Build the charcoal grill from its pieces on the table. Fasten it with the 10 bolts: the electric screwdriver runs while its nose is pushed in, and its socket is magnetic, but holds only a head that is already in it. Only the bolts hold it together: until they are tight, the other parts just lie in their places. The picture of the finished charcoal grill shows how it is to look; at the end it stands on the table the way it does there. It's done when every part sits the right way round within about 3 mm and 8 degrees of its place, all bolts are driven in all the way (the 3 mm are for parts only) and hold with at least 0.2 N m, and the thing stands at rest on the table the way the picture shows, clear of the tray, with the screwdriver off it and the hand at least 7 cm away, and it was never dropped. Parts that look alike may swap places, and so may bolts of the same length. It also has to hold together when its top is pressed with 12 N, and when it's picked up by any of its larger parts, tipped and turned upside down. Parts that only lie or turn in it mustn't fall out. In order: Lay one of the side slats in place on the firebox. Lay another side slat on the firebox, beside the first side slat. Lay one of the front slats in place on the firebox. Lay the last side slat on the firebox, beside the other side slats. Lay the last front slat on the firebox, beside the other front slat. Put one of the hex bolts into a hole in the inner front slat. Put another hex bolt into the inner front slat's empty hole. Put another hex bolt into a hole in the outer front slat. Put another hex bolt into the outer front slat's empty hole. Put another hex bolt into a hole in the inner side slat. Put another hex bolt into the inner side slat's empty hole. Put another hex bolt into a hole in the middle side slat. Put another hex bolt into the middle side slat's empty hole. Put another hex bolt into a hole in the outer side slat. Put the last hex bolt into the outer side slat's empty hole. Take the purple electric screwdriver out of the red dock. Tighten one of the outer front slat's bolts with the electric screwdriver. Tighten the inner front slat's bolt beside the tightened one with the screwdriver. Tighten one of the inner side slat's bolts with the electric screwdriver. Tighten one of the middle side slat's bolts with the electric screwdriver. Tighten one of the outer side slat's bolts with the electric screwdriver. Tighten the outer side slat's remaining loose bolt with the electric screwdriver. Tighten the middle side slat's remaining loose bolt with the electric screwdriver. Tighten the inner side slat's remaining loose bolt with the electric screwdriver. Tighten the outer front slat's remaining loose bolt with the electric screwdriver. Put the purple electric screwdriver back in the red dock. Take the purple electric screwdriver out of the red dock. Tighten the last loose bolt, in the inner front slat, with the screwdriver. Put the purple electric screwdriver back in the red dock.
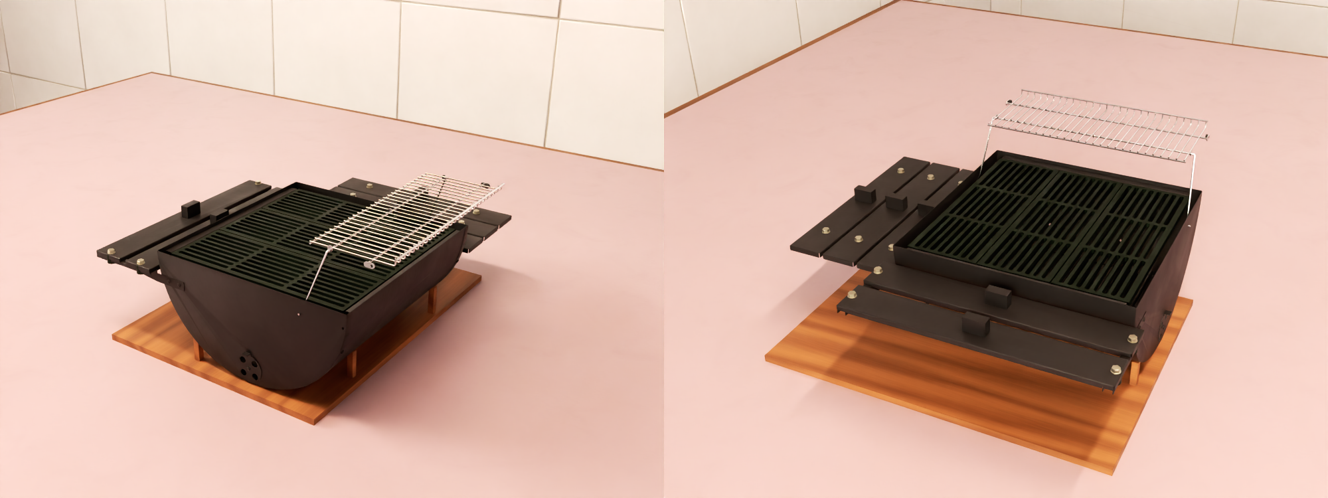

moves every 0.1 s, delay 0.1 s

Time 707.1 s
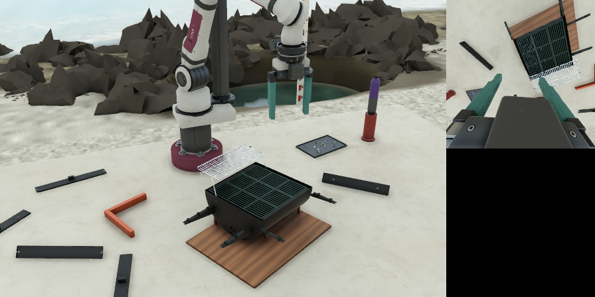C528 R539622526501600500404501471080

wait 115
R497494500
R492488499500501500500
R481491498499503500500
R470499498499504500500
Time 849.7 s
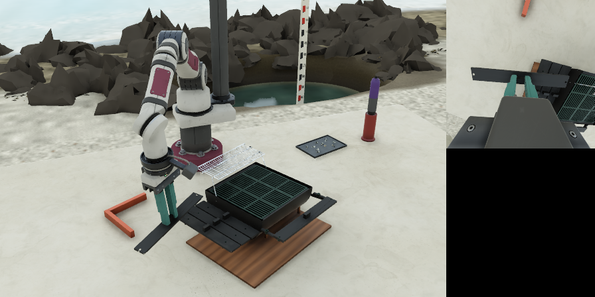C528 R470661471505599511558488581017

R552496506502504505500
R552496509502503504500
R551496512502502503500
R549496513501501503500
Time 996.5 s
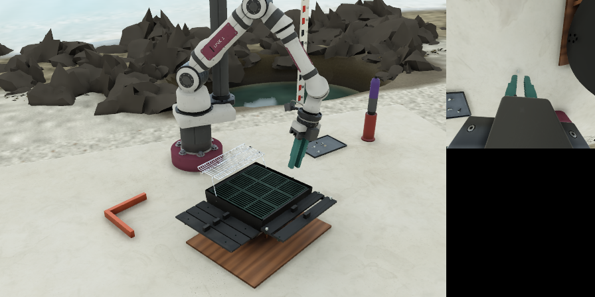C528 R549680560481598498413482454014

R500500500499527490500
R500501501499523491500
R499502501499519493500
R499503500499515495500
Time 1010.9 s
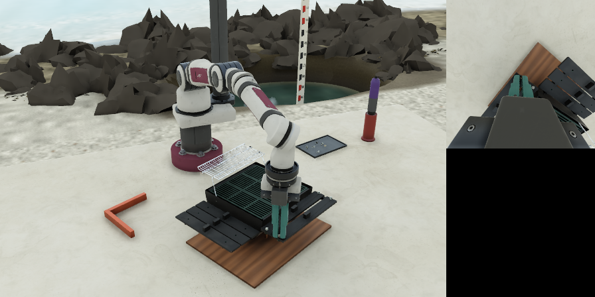C528 R528668464500600500405500532005

R501501500500553500500
R500501500499552500500
R500501500499552499500
R500501500500553499500
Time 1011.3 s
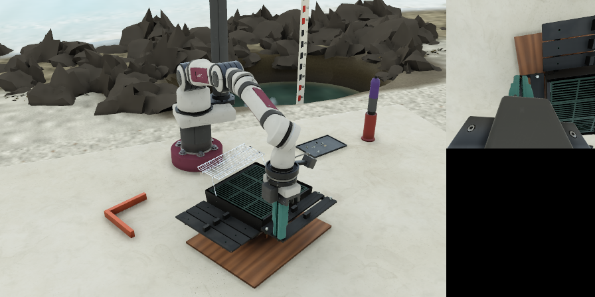C528 R528668464500600499456501590005

R500501500500553500500
R500501500500552500500
R500501500500552500500
R500501499500552500500
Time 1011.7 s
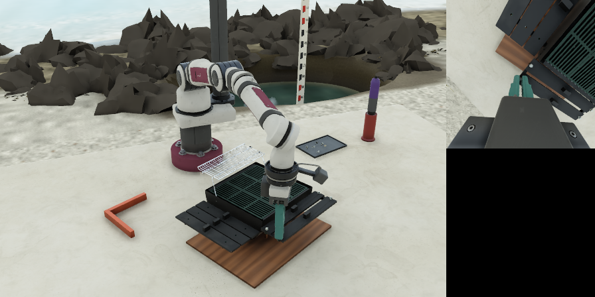C528 R528668463500600500534500594005

R500501499500552500500
R500501499499552500500
R500501499499552500500
R501501499500549500500
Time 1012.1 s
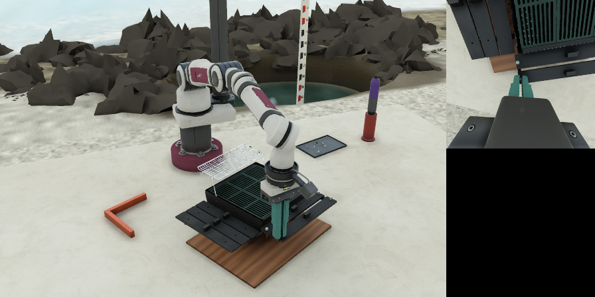C528 R528668463500600500591500542005

R501499500500530500500
R501498500499510500500
hold
hold
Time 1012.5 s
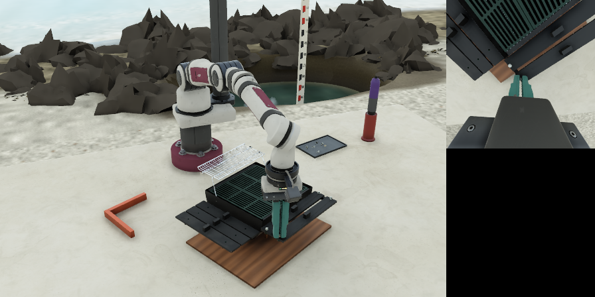C528 R528668463499600500600501506005

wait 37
R500497500500500500514
R500497500500500500505
hold
hold
R500500500
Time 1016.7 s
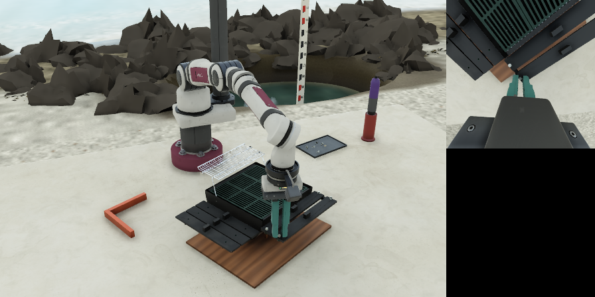C528 R528668463499600500600501506009

R501495501500498500500
R501486502500496500500
R502482507501489500500
R504485514501479500500
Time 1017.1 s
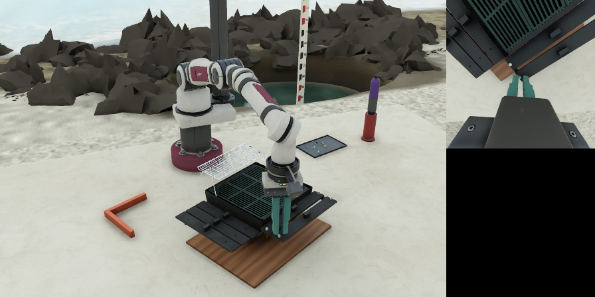C528 R529664464499600499600501509009

R506489520501469500500
R507492525501463500500
R508494527501459500500
R508496528501458501500
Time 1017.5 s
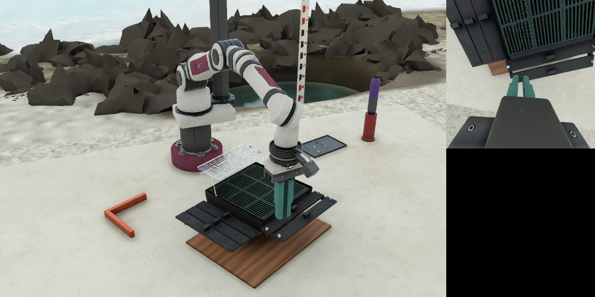C528 R531659472499600500587501550009

R509497529501458500500
R509498529502458500500
R510499529502458500500
R509499528502458500503
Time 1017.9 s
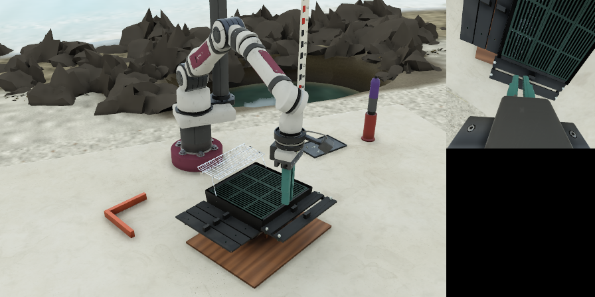C528 R536658486499600500532501595009

R509499529502457500500
R510500529502458500500
R510502528502458500500
R509502528502458500500
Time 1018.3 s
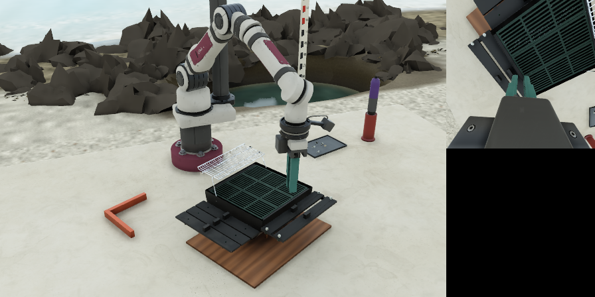C528 R539658497499600500477500597012

R509502529502458500500
R508501529502458500500
R508501528502458500500
R508502529502458500500
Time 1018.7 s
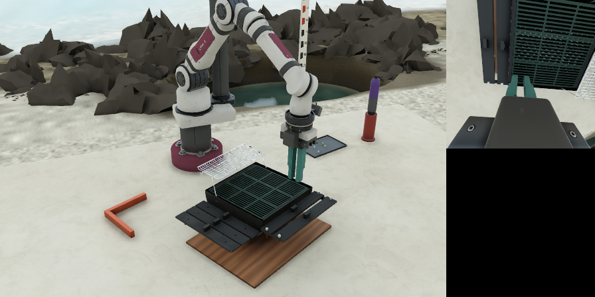C528 R543658510499600501423498564012

R509502529502458500500
R510503527502459500500
R509503526502460499500
R508503525502463499500
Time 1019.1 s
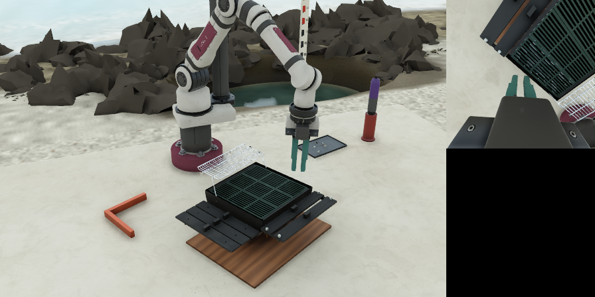C528 R547659522498600501400498505012

R508503523502466500500
R507503520502470500500
R505503517502475500500
R504502514501479500500
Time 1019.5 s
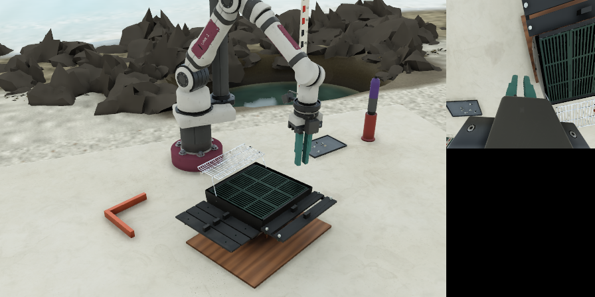C528 R550661532497600502411499454012

R503501510501485500500
hold
hold
R500500500
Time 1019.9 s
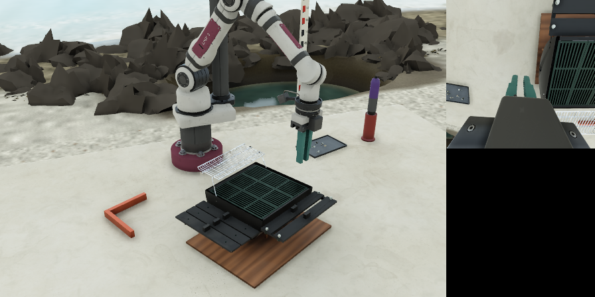C528 R551661536497600503423499436012

hold
hold
R502501505500493499500
R504502512501483499500
R506502517501474500500
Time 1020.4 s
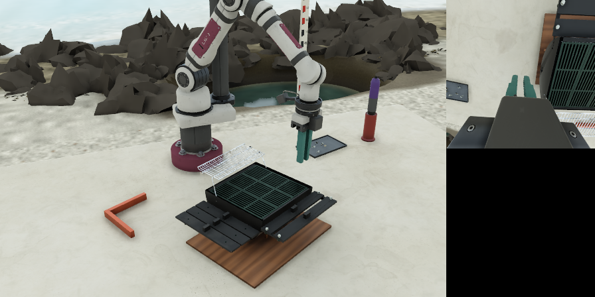C528 R552662538497600503428500430012

R507503520501469500500
R507504524502464499500
R508505527502460499500
R509505529502457499500
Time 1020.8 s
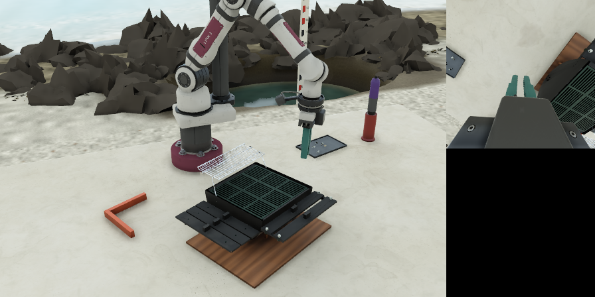C528 R555663547497600503471502404012

R510505529502457499500
R510505530503458499500
R509505529503458500500
R509505528502458499500
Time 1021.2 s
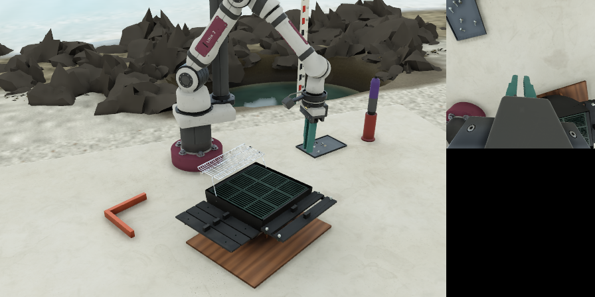C528 R559665560495600503535504406012

R509506528503458499500
R508506528503457499500
R508506528503457499500
R509507529503458499500
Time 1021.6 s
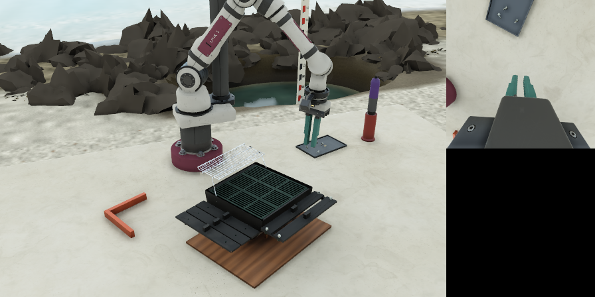C528 R563668572494600503585506447012

R510508529503458499500
R510509529503458499500
R510509530503458499500
R509509530503458499500
